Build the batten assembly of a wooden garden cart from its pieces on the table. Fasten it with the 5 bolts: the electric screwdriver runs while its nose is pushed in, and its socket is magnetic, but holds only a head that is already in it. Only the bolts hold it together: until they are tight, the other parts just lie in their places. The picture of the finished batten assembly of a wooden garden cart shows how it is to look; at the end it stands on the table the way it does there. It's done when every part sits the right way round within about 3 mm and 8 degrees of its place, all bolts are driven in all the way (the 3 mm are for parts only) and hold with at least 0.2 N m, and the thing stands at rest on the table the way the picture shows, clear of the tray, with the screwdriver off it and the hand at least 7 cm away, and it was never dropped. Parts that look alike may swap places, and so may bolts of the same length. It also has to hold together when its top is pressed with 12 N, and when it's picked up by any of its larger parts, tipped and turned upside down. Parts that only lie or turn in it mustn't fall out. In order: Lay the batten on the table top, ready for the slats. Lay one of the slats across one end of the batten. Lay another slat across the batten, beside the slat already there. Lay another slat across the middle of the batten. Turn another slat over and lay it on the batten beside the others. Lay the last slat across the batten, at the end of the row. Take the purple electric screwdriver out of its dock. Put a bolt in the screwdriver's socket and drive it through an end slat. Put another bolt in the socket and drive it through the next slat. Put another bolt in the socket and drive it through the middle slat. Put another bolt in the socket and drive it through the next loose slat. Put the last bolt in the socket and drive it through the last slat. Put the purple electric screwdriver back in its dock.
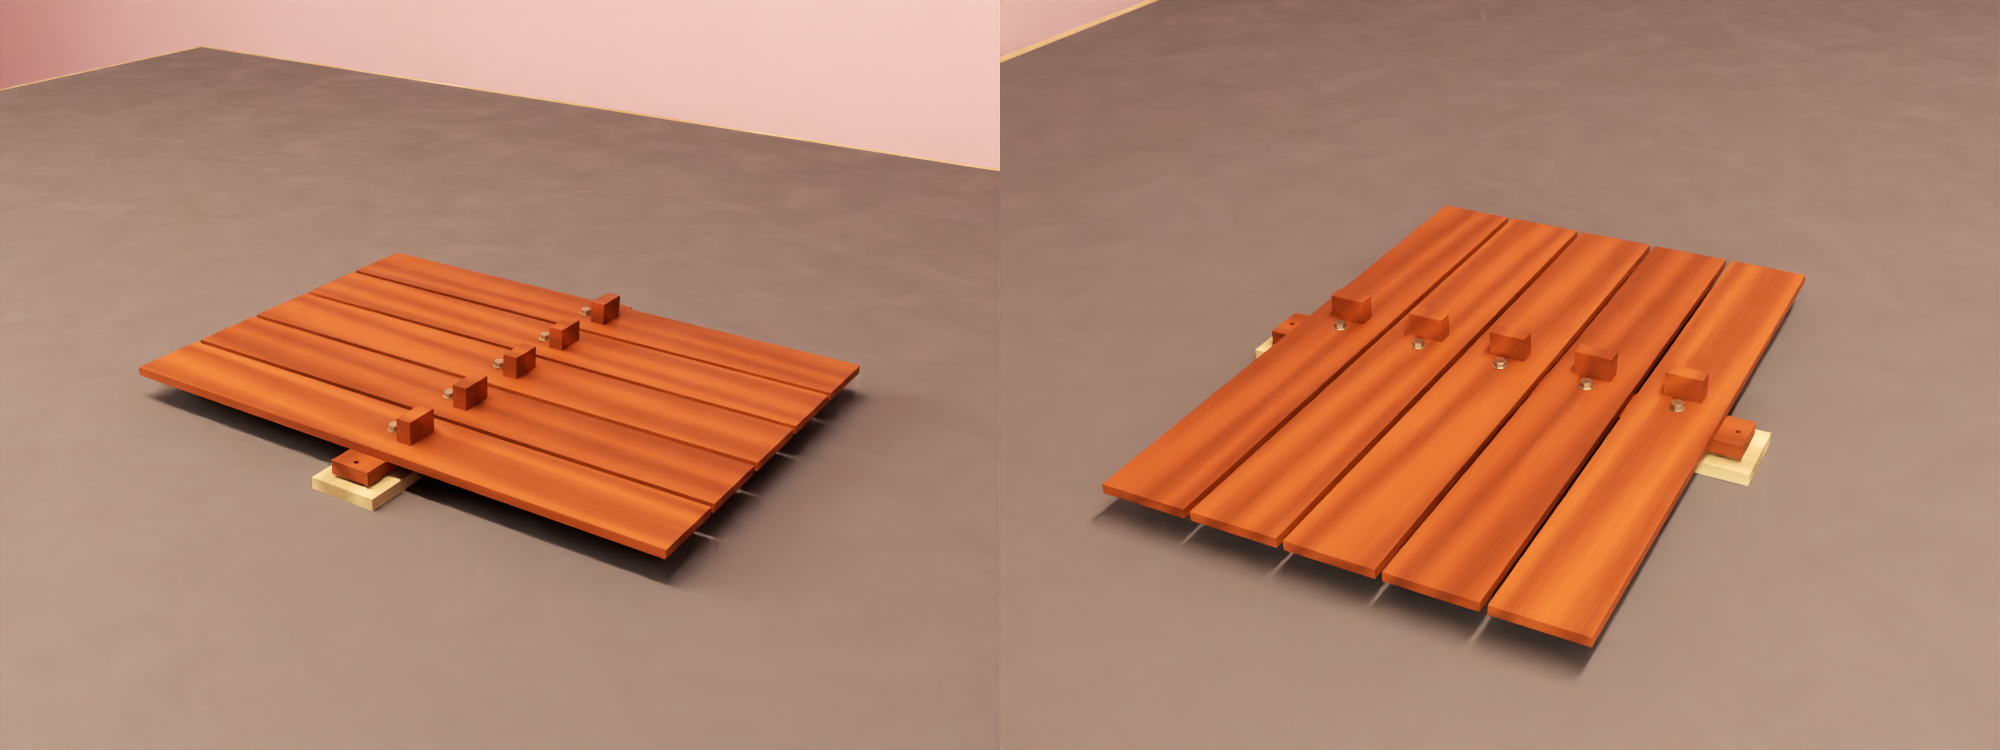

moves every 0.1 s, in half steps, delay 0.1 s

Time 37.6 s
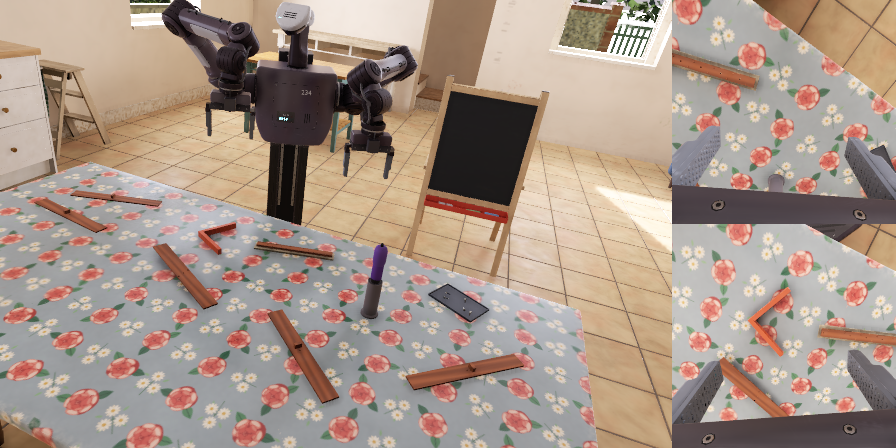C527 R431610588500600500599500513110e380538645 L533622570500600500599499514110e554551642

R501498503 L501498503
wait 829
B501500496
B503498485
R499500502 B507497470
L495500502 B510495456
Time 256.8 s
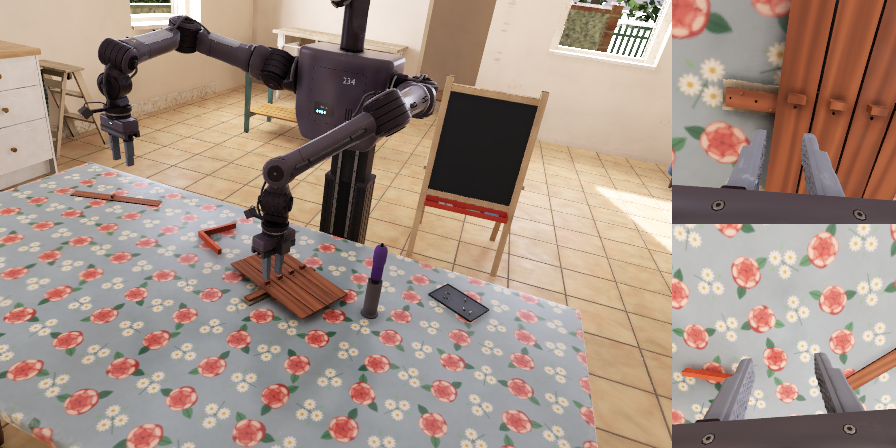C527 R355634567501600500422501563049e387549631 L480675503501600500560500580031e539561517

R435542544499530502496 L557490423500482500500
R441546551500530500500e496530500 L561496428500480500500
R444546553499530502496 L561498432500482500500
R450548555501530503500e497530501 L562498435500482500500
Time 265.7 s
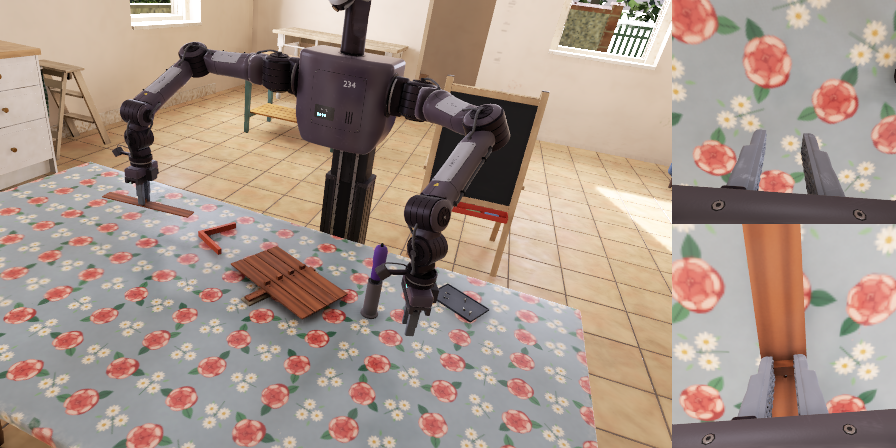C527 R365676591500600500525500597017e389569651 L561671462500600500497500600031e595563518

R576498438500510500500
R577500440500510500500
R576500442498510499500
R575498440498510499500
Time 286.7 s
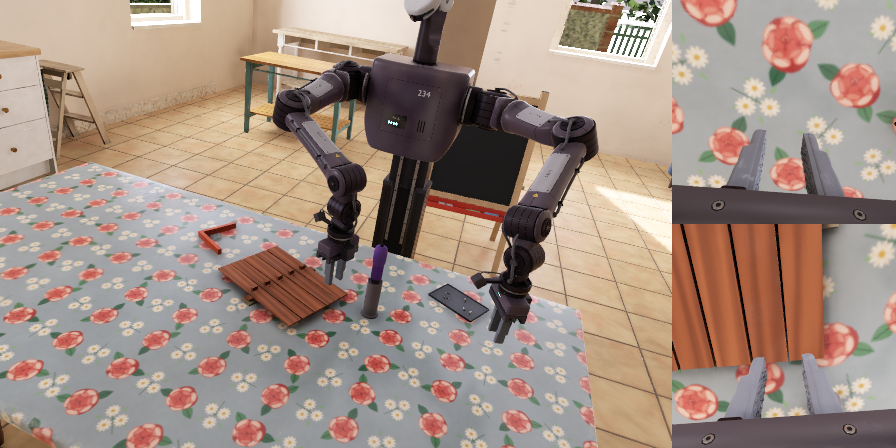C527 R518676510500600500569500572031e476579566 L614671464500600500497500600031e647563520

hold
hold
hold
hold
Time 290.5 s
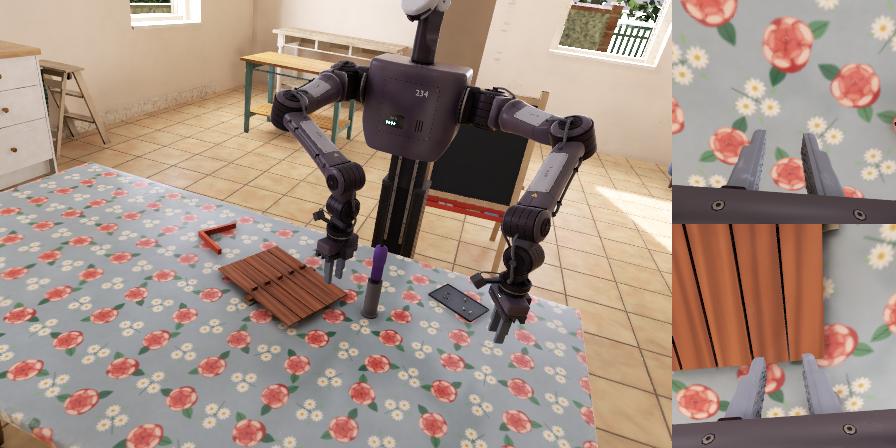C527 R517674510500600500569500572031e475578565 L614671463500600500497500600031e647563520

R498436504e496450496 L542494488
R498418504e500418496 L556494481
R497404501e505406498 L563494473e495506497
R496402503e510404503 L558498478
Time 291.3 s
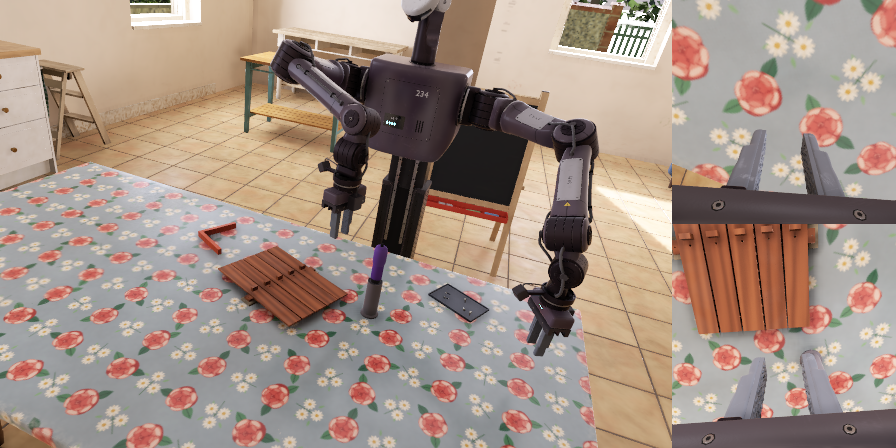C527 R518635510500600499563501578031e476544569 L635670455500600501497499600031e649566521

R515464496500460500508
R521482495500448500500
R523494494500440500505e535484489
R525500495500438500500
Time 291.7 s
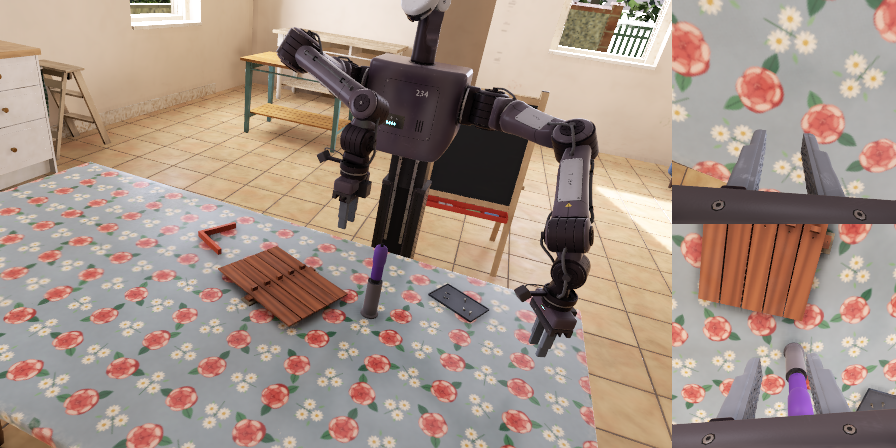C527 R523632508500600500526500597044e481539568 L635670455500600501497499600031e649566521

R525500495500438500504 L500496504
R523500494500438500500
R522500496500438500505
R525500495500436500500
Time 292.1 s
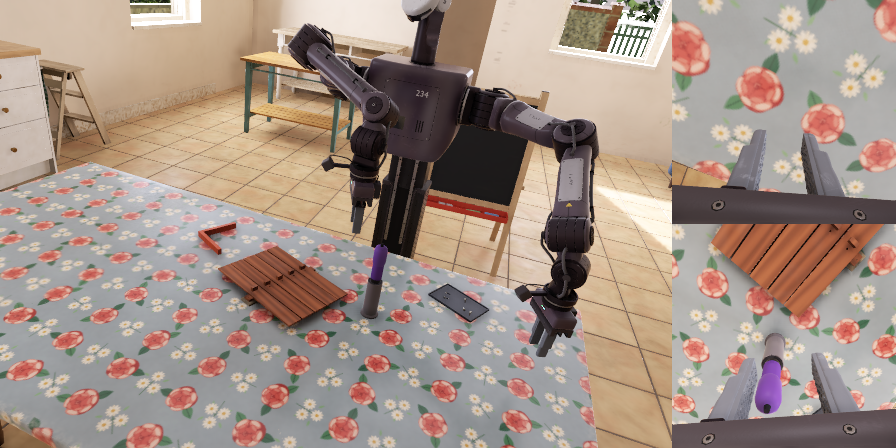C527 R528632507500600500484500599053e487537566 L635670455500600500497500600031e649566521

R524502497500436500504e536488491
R525502495498436499500
R524500497498438499503
R524500497500438500500
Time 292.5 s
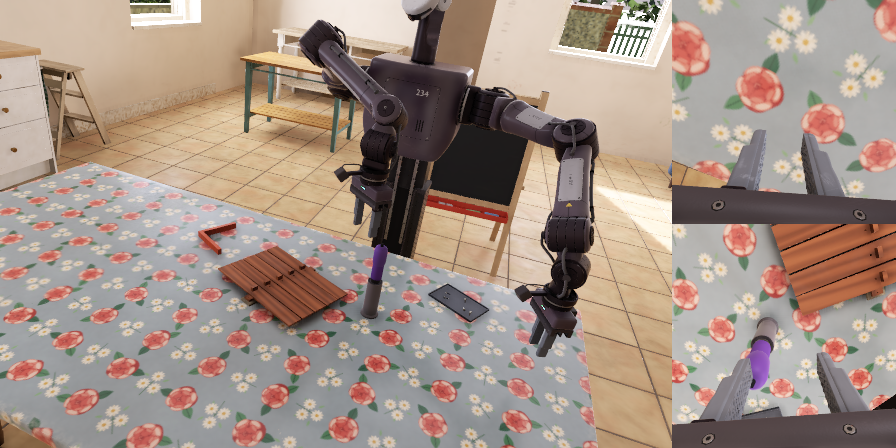C527 R534633505500600500439500579060e494534565 L635670455500600501497499600031e649566521

R523498494500438500500
R523500494500438500500
R523500494500436500500
R523500494500436500500
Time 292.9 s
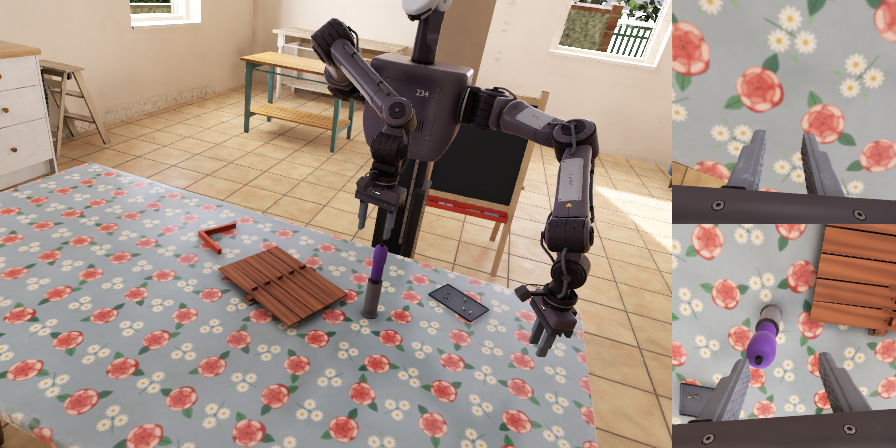C527 R539633503500600501409499540060e502532564 L635670455500600501497499600031e649565521

R522498496498438499500e526510493
R520498497498444499500e514520489
R516500499500452500500e513522488
R512498499501466498500
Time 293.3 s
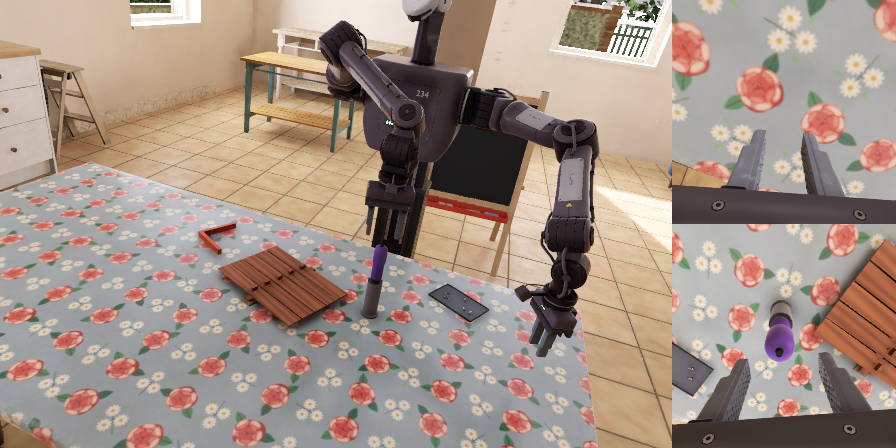C527 R544633502499600500400499498060e505534563 L635670455500600500497500600031e649566521

R506500501501480498500
R503498504500490500500
R500498504
hold
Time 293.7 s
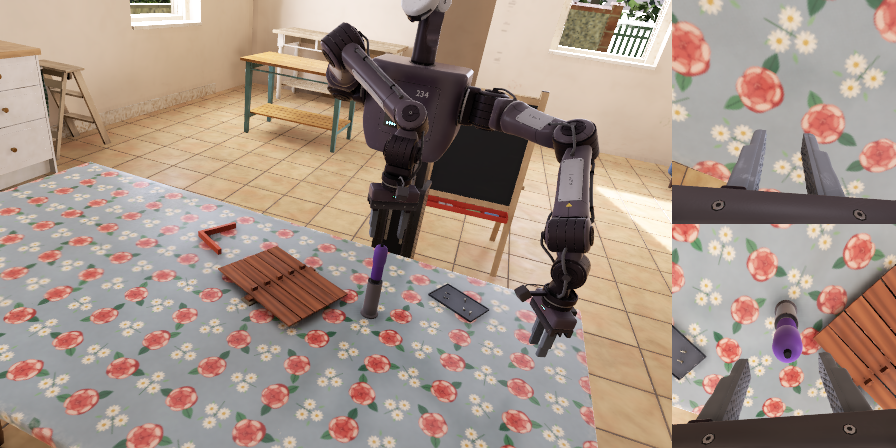C527 R545633501500600501401500488060e506534563 L635670455500600500497500600031e649566521

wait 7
R498500504
R496506503
R496516504
R496530504e496530487
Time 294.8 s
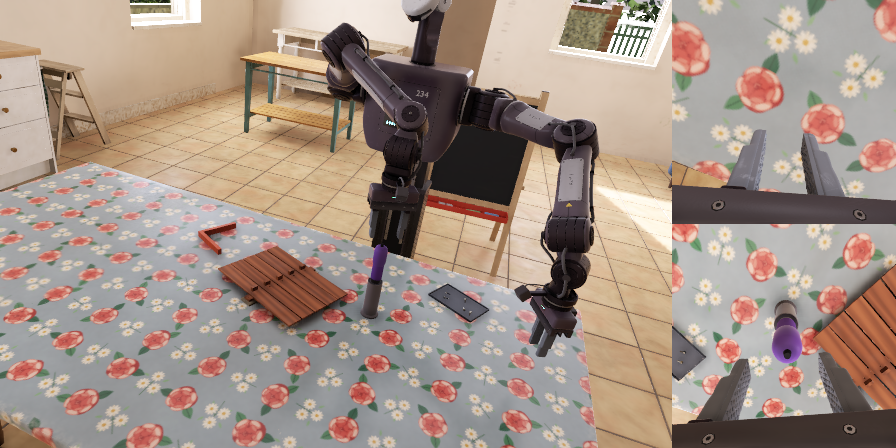C527 R545635501500600501401500488060e506535562 L635670455500600501497499600031e649566521

R494544504
R496552504e497544483
R498554504497500501500
R498552504e497552483
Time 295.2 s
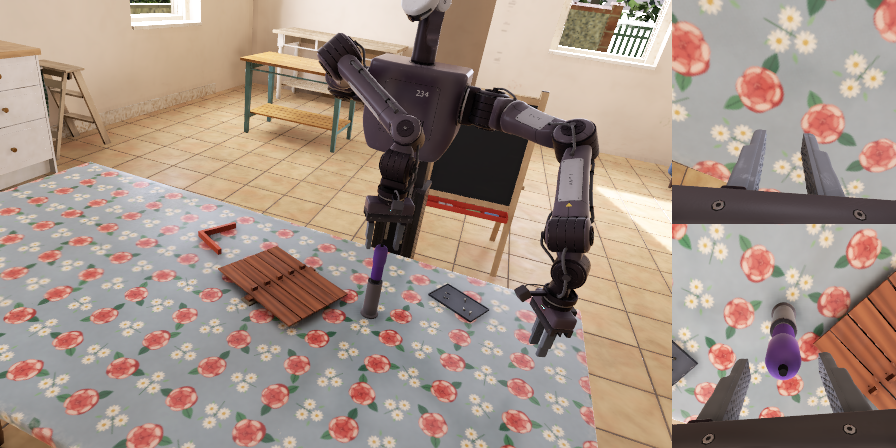C527 R544646501500600500401500488060e504543559 L635670455500600501497499600031e649566521

R499548506
R499538506
R499522502
R499508502e504520496
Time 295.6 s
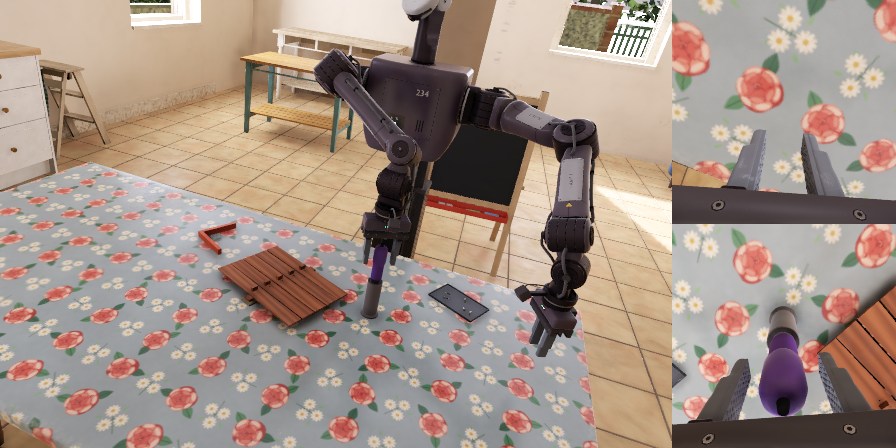C527 R544655502499600500401499488060e504550557 L635670455500600501497499600031e649566521

hold
hold
R498498504500500500460
R500498504500500500460
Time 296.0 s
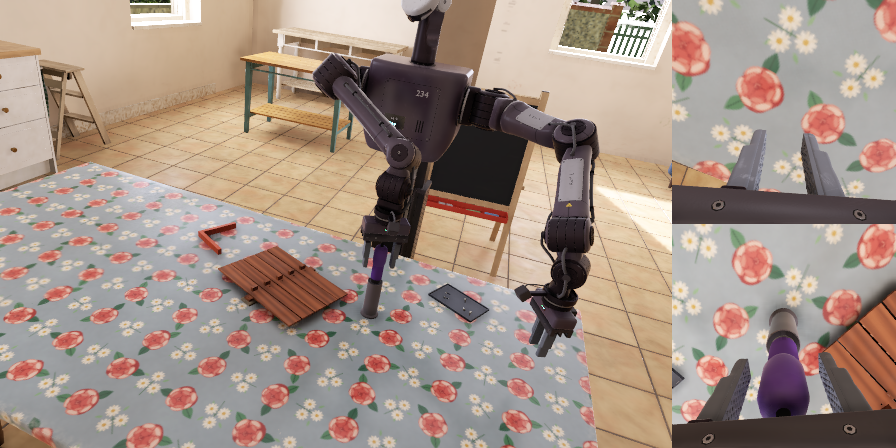C527 R544655501499600500401499488060e503552557 L635670455500600500497500600031e649566521

R500500504500500500460
hold
R498498504500500500460
R498498504500500500464
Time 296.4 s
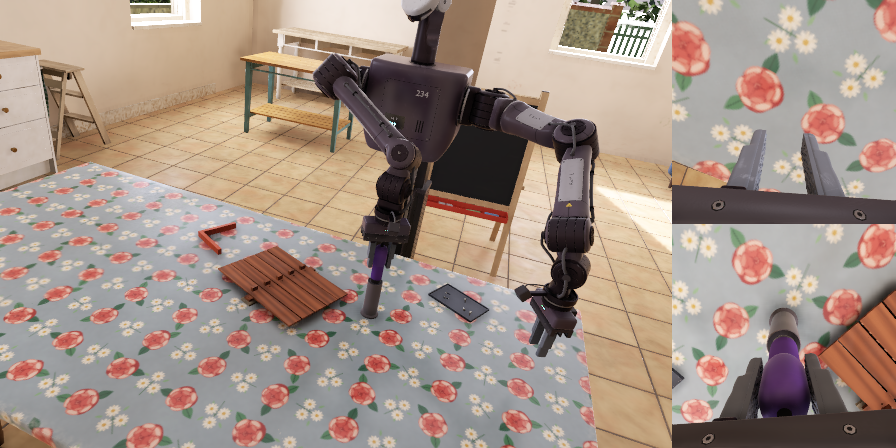C527 R544655502499600500401499488035e503552557 L635670455500600501497499600031e649566521

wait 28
R498496504 L499498506501500498503
R498488504 L495498513
R498476504 L491500522498500499496
R498454504 L486502540497502501500
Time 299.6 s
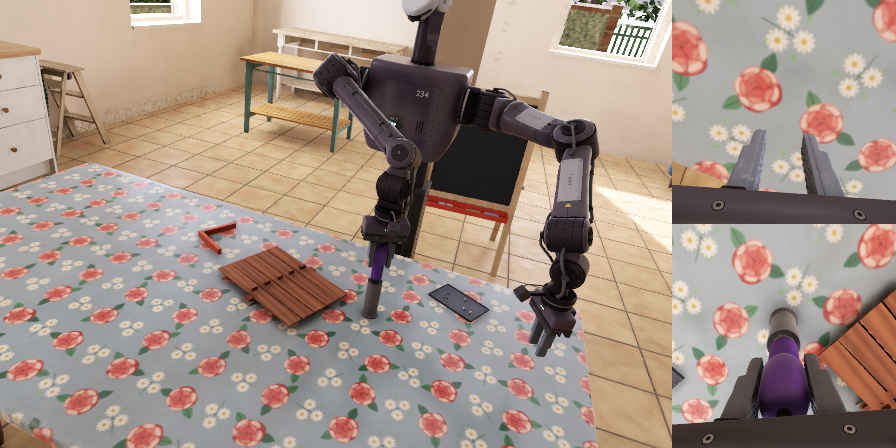C527 R544654501499600500401499488035e503550557 L634670456501600501497499600034e651565522

R500434504 L482506558500502500489
R500420504 L476508571500502500500e535508520
R501416503 L472512578500504500491
R500414500 L471514584
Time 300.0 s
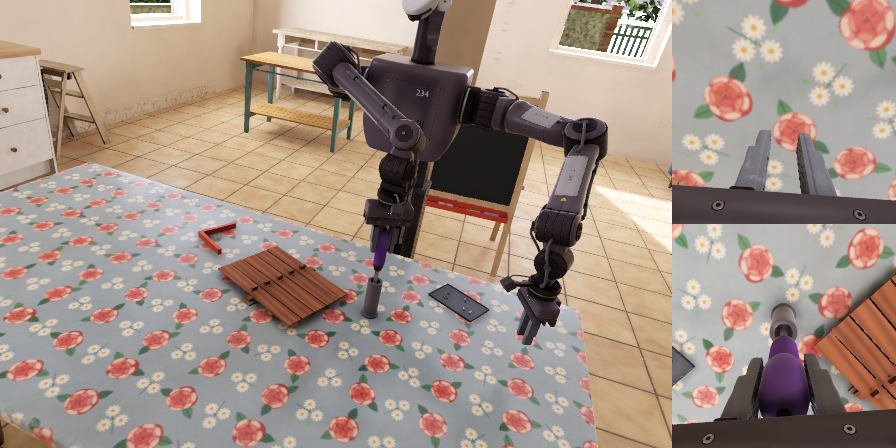C527 R544637501499600500401499488035e502540560 L629673471501600500499500600018e661565528

R495416502e508470520 L466512586500502500496
R479424501 L463508582500504500500e522506518
R462440505 L466510581502504501497e517508515
R438462507 L466510581
